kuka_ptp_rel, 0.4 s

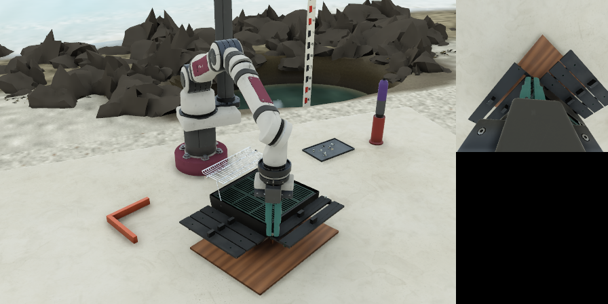R joints -4 56 57 -23 79 7, 533 35 104, 0 0 -100, -43 -90 0, 5. Camera 1349 -300 773, -85 24 -47, 29 96 -3

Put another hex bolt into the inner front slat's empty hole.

PTP_REL {A1 -0.07, A2 -0.09, A3 0.19, A4 -0.10, A5 -0.52, A6 46.36}
GRIP(0.0)
